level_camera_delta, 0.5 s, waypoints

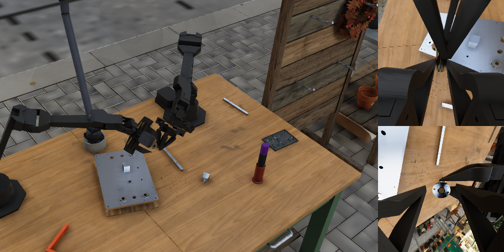R -57 1238 1405, 62 74 26, 48 -62 62, 48. L -30 1258 1421, -39 74 -55, -61 24 75, 15. Camera 2194, 4 63 78, 100 -7 0

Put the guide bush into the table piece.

R500500500500500500488 L500500501500500500490
